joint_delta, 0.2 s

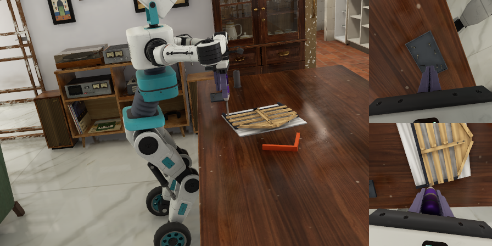R joints 98 64 -95 133 -86 90 92, 332 -239 138, 0 -1 -100, -39 -92 1, 35. L joints 70 40 -81 111 -106 93 128, 412 158 44, 1 2 -100, -85 53 0, 2. Torso joints 312. Base. Camera -128 -1794 663, 14 92 -37, 97 -20 -13

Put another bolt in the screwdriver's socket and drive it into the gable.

R496503497501495494498465 L525466475508475508342498 B500500500
